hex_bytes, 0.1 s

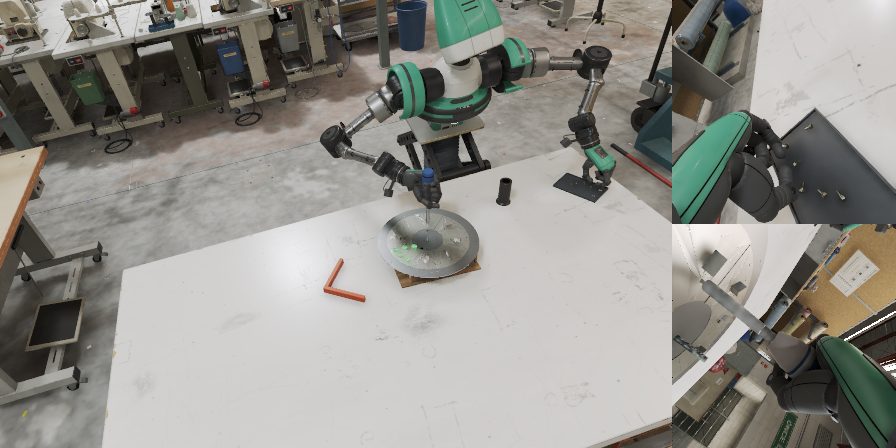R 179 884 1056, 18 8 -98, 97 14 19, 0, tips 35 64 103, 20 37 69, 6 36 69, -9 32 65, -21 30 63. L 759 1052 1282, -1 100 0, -56 -1 83, 2, tips 18 -35 106, 19 -60 108, 6 -43 74, -10 -40 66, -21 -39 60. Base. Camera 1064, -8 66 75, 99 13 0

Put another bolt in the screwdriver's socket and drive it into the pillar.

7FB80D808800800800FFF800800800800800800800800800800800800800800800800800800800800800FB6800800800800800800800800800800800800800800800800800800
